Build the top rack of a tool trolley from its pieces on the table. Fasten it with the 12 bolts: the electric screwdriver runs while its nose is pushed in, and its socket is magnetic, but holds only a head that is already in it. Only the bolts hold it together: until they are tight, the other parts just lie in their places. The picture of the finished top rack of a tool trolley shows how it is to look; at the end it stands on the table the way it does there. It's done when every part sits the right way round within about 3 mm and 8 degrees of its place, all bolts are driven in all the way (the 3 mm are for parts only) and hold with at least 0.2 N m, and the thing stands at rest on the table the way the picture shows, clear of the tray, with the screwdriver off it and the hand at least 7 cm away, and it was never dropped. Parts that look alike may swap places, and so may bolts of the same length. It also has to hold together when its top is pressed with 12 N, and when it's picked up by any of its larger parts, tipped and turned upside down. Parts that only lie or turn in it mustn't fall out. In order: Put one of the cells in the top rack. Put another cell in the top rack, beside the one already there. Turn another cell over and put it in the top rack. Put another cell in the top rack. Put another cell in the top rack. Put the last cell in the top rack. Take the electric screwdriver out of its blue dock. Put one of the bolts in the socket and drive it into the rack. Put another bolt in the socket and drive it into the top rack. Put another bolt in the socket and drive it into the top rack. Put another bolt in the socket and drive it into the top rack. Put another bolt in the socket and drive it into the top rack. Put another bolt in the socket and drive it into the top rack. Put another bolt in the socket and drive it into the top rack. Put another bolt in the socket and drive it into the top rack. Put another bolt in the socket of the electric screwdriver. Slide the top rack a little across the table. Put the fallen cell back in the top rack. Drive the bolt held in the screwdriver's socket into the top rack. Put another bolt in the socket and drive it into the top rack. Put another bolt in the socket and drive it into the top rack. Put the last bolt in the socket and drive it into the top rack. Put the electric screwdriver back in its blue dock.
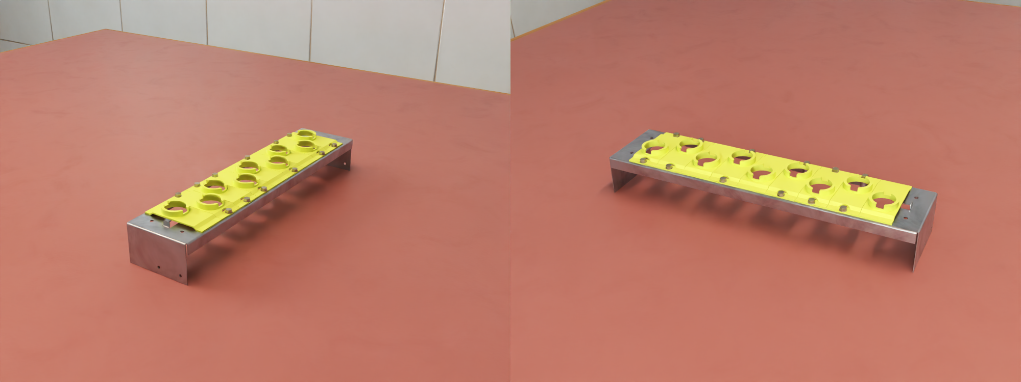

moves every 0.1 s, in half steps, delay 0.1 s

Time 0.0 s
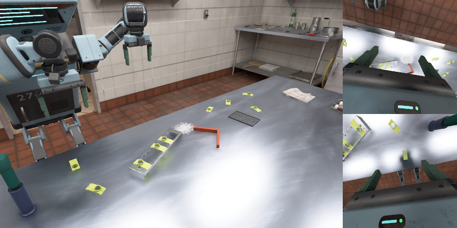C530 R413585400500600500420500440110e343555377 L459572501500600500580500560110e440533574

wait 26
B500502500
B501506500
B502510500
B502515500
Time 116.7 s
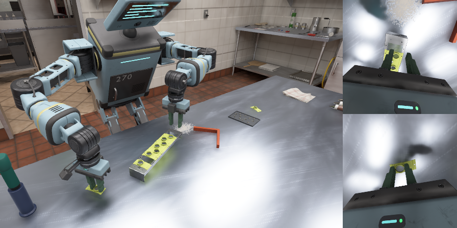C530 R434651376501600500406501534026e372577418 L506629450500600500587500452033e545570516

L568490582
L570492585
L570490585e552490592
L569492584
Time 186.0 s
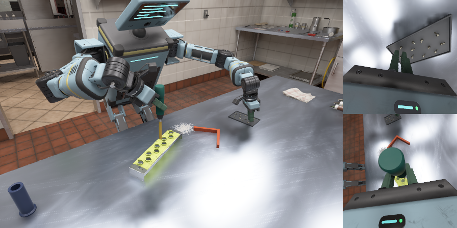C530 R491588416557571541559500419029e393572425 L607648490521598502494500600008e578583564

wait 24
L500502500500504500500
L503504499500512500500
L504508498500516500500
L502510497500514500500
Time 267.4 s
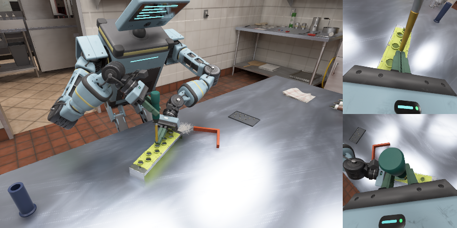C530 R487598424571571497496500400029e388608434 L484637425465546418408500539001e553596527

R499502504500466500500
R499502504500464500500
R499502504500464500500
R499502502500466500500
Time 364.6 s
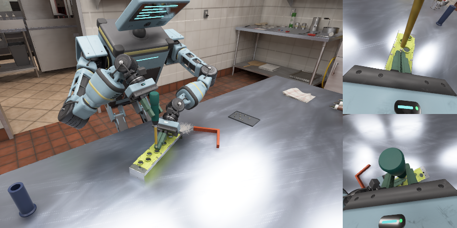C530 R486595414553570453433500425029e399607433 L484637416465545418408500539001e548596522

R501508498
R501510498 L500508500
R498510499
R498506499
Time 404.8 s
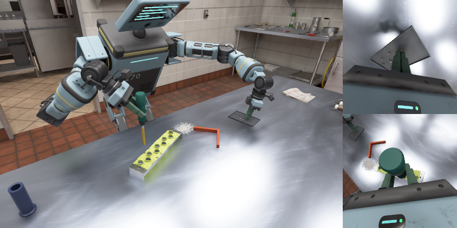C530 R475595414571570497495500400029e378604434 L606651501479598502490500400002e579574563

R514500500501522503500 L497474498498502499500
R519500501501534503500 L491464496497504501500
R528498502501548503500 L476460486492510502500
R535498502499560502500 L460464473484518502500
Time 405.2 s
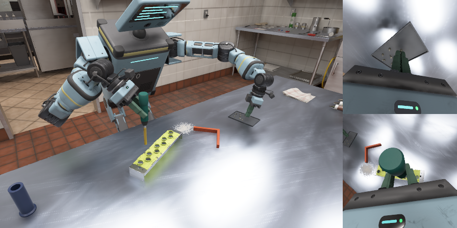C530 R478595414568572486479501402029e382604433 L605646500479598501489499401002e579572564

R535498502498558499500 L440472460477528502500e504482519
R528498502498548496500 L422482451472534503500
R519498501498534496500 L413488447470536502500
R512498501498520496500 L413490447469536499500
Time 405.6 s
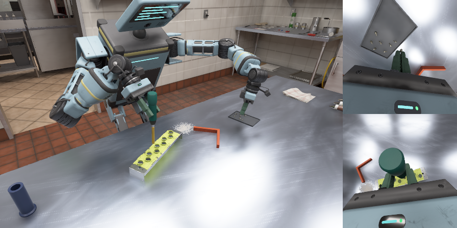C530 R485595414557571459441500419029e394604431 L592639492477597490470483406002e580568569

R506498502499510497500 L415490448468536498500e501502506
L411490446466536497500
L410490444466536494500
L410490444464536493500e498506489
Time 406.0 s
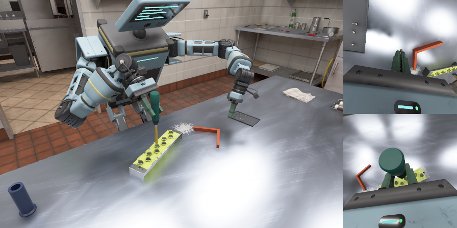C530 R487595414553570453433501426029e398604431 L572637480474593474445464425002e580570570

L410488444465536491500
L411488443465534488500
L411490446465532488500e494510472
L416488449466530487500
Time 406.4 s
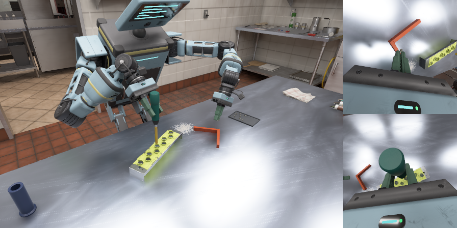C530 R487595414553570453433501426029e397604431 L552635468471586457425452454002e580572566

L416488449467530485500
L414488445465530484500e486506457
L411490443465528481500
L408488443463528480500
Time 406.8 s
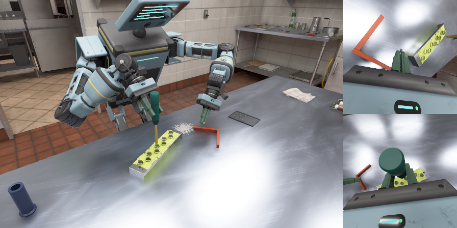C530 R487595414553570453433501425029e397604431 L533632456469576443412454486002e577573558

L410488447464526478500
L418486450464524478500
L418486450464522478500
L415486448463522476500
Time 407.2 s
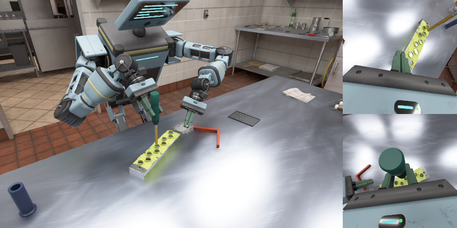C530 R487595414553570453433501426029e397604432 L514630444467564430406469516002e572577546

L416490446466520475500
L425498447468516479500
L438510449475512483500
R500498500 L456522451485506490500
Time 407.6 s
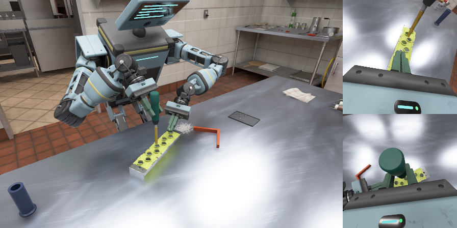C530 R487595414553570453433501426029e397604432 L495628432465550421407492536002e563586534

L470530456492502494500
L479530459
L486524464
L488516468
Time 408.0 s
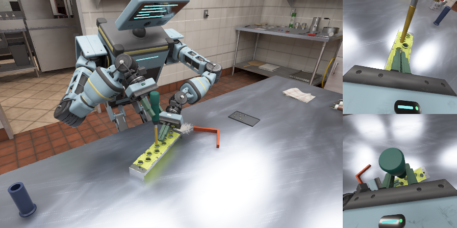C530 R487595414553570453433501426029e397604432 L487633422465546418408500539002e554593526

L491514474
L493512481
L495510489
L498508496
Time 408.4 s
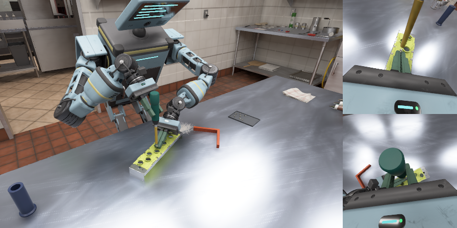C530 R487595414553570453433501425029e397604432 L485637416465546418408500539002e549594522

L498506499
L500508500
hold
hold
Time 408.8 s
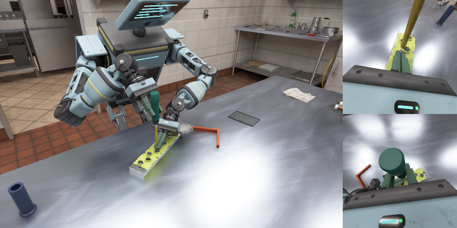C530 R487595414553570453433501425029e397604432 L485637416465545418408500539002e548595522

hold
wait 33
R498502499
R499508497
R499512497
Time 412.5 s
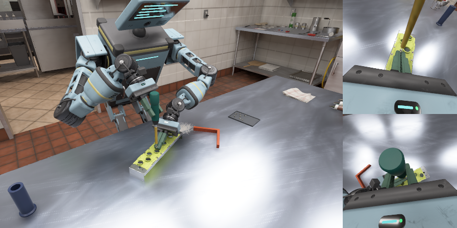C530 R487595414553570453433501425029e397604432 L485637416465545418408500539002e548595522

R499512497
R499508497
R498506499
hold
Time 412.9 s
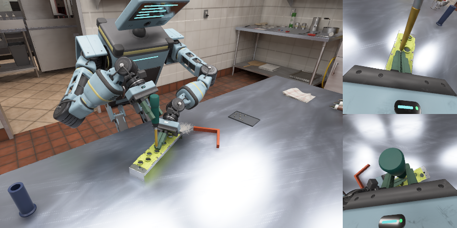C530 R487598413553570453433501425029e396605432 L485637416465545418408500539002e548595522

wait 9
R500500500
R500502500
hold
R501502498
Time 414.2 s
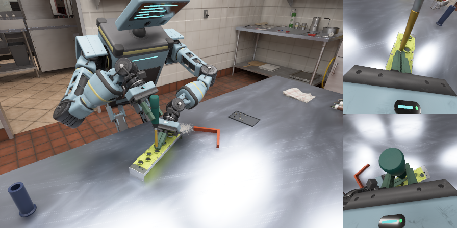C530 R487598413554570453433501425029e395605432 L485637416465545418408500539002e548595522

hold
hold
R503502499
R502502501
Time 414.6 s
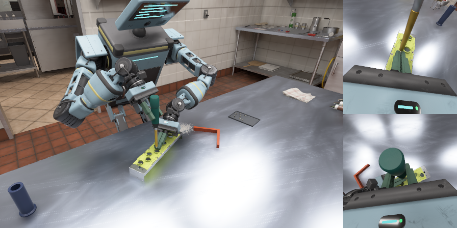C530 R487598413553570453433501425029e396605432 L485637416465545418408500539002e548595522

R499500502
R497500501
R497500498
hold
